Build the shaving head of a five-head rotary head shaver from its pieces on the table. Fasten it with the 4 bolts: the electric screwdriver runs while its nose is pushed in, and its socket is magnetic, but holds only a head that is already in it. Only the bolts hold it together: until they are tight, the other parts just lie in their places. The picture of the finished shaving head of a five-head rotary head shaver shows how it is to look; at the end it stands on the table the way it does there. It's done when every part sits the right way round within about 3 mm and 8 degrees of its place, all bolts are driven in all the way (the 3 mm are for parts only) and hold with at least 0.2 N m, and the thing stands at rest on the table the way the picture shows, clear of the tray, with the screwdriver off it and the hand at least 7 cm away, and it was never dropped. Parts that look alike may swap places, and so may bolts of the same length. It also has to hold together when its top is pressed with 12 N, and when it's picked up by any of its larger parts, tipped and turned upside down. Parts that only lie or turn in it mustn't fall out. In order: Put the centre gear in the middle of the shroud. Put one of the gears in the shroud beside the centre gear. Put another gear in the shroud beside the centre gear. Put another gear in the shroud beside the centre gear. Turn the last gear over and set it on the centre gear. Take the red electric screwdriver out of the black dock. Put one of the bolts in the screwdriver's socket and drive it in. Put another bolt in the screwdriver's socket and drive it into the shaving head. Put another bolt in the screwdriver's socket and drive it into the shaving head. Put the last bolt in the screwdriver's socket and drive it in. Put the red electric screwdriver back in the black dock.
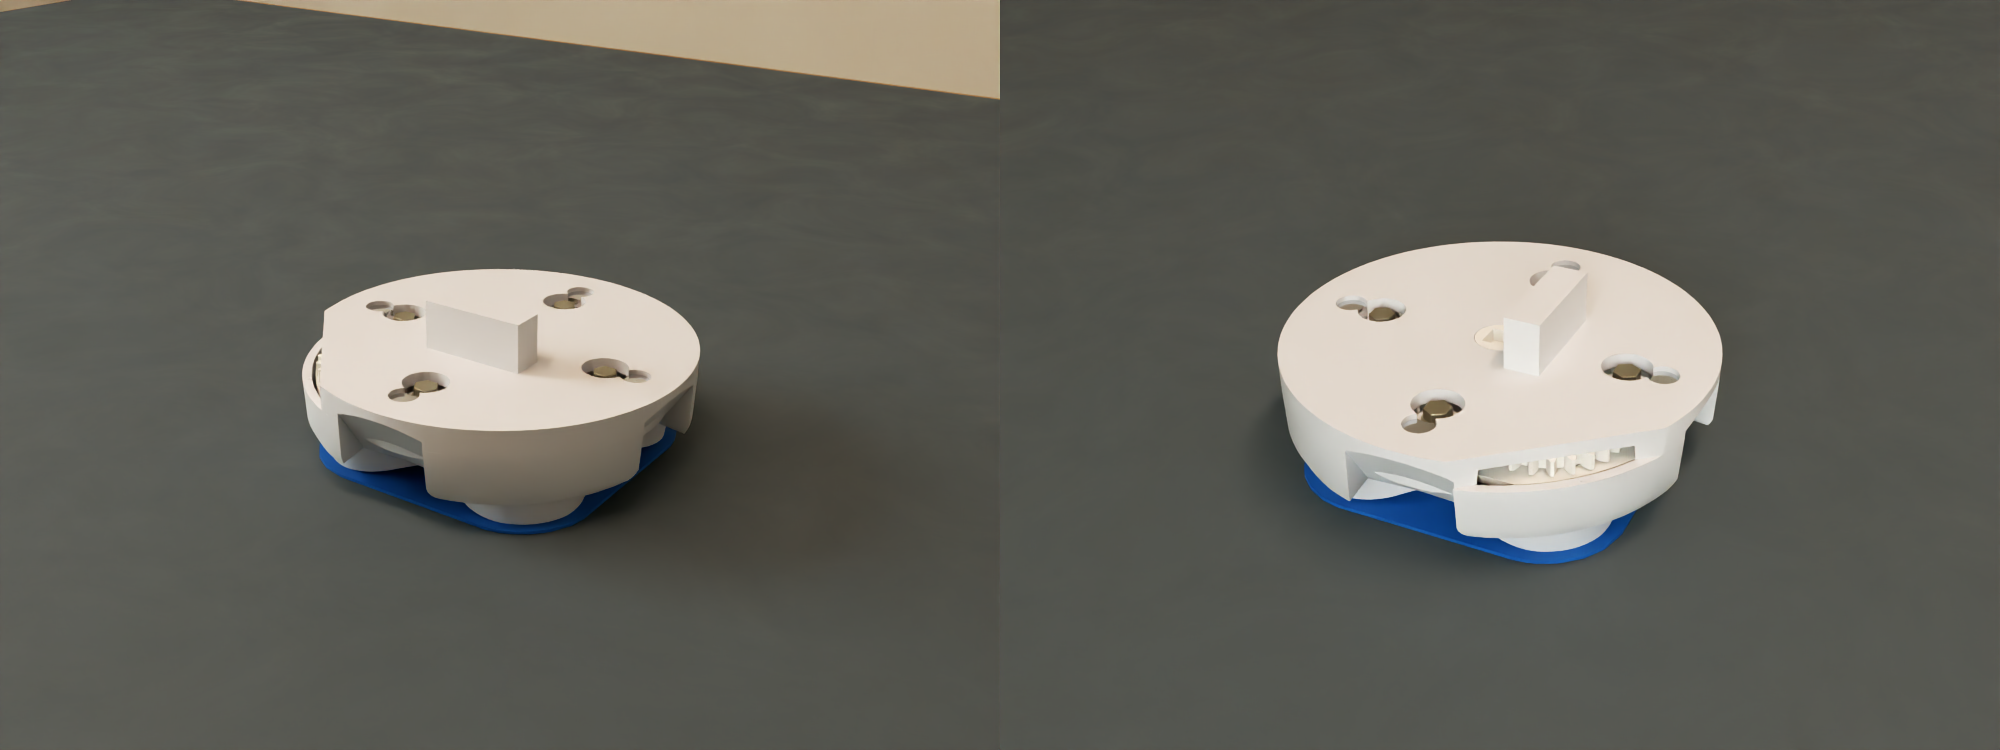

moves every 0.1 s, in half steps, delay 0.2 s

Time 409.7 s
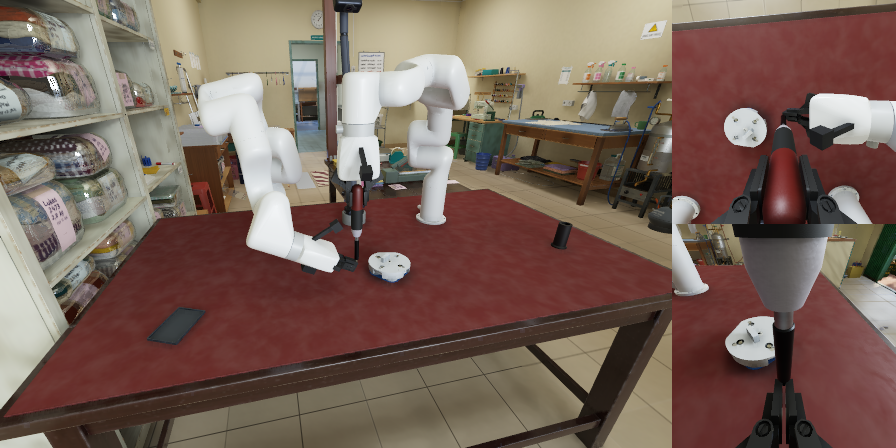C524 R509614435587545518521500402003e433502483 L513567435499600500402499480030e580505518

L500498500500462500500
L500500500500462500500
L500502502500462500500
L500502500500462500500
L500504500500464500500
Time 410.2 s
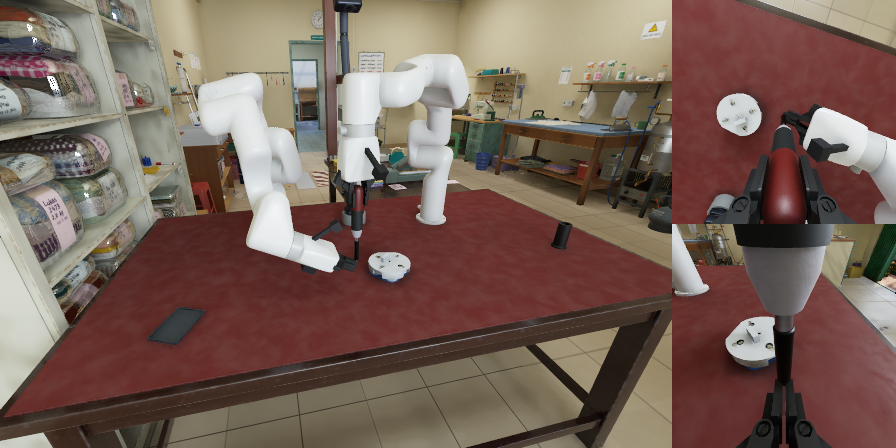C524 R509614435587545518521500402003e432502483 L513567435499600500417499444030e579505519

L500504500500464500500
L502502500500464500500
L500502500500462500500
L500502500
L500502500500506500500
